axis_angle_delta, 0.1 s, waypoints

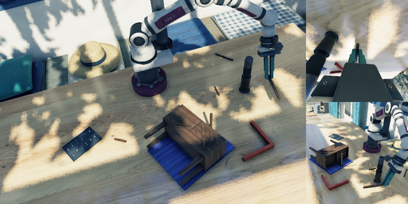R 219 491 72, 36 -2 -93, 18 98 4, 8. Camera 971 -83 947, -67 5 -74, 24 96 -14

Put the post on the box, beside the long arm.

position: 2.2 -3.0 3.4; rotation: 0.13 -0.26 -0.96 14.6; gripper: 0.0
